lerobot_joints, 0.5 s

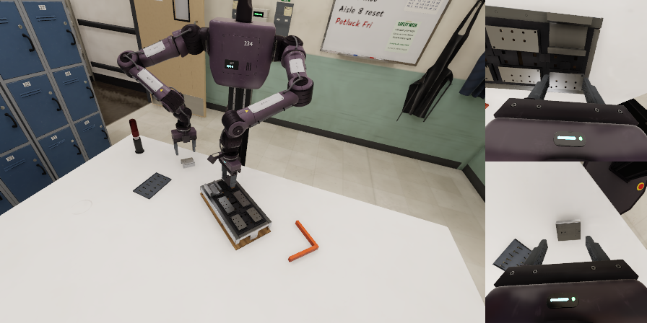R joints 46 62 -82 120 -71 -32 109, 307 -230 89, 0 0 -100, -53 85 0, 76. L joints 74 9 -102 70 -71 -10 -83, 487 14 96, 0 0 -100, -80 -60 0, 65. Torso joints 819. Base. Camera 1203 79 753, -79 -1 -61, -8 99 9
{"right_j1.pos": 46.4, "right_j2.pos": 62.1, "right_j3.pos": -81.8, "right_j4.pos": 119.6, "right_j5.pos": -71.1, "right_j6.pos": -32.1, "right_j7.pos": 109.0, "right_grip.pos": 69, "left_j1.pos": 74.2, "left_j2.pos": 9.5, "left_j3.pos": -101.6, "left_j4.pos": 69.7, "left_j5.pos": -71.1, "left_j6.pos": -9.8, "left_j7.pos": -82.8, "left_grip.pos": 59, "t1.pos": 819.2, "forward.pos": 0.0, "left.pos": 0.0, "turn_left.pos": 0.0}

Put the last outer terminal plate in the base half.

{"right_j1.pos": 43.2, "right_j2.pos": 61.2, "right_j3.pos": -83.3, "right_j4.pos": 115.4, "right_j5.pos": -65.0, "right_j6.pos": -33.9, "right_j7.pos": 104.0, "right_grip.pos": 69, "left_j1.pos": 73.2, "left_j2.pos": 8.8, "left_j3.pos": -102.2, "left_j4.pos": 68.3, "left_j5.pos": -69.9, "left_j6.pos": -10.2, "left_j7.pos": -83.5, "left_grip.pos": 50, "t1.pos": 819.2, "forward.pos": -0.1, "left.pos": -0.1, "turn_left.pos": 0.0}
